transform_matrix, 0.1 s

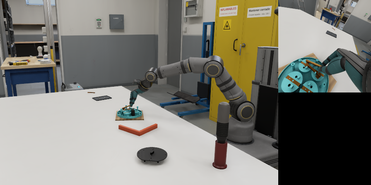R 502 -363 52, 37 7 -92, 1 -100 -7, 0, tips 14 33 105, 14 44 106, 6 37 54. Base. Camera 997 906 448, -38 -89 -23, -92 40 -1
matrix: 0.927 0.014 0.374 0.502 -0.013 -0.997 0.070 -0.363 0.374 -0.070 -0.925 0.052; gripper: 0.000; thumb: 0.014 0.033 0.105; index: 0.014 0.044 0.106; middle: 0.006 0.037 0.054
base: 0.000 0.000 0.000

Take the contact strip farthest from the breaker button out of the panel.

matrix: 0.927 -0.032 0.375 0.502 -0.021 -0.999 -0.033 -0.362 0.376 0.022 -0.927 0.055; thumb: 0.014 0.041 0.102; index: 0.016 0.036 0.103
